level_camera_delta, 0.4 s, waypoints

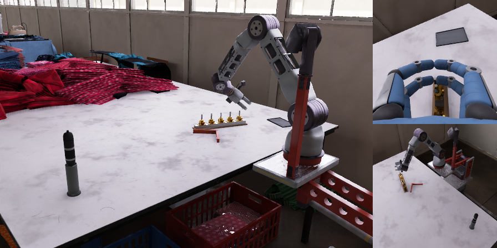R 348 520 1849, 68 60 42, 39 20 -90, 0, tips 18 -8 130, 18 6 130, -18 9 131, -18 -10 131. Base. Camera 635, 1 33 94, 100 -2 0

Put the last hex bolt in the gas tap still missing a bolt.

R423483470514477467501t500500500i500500500m500498498r500503498
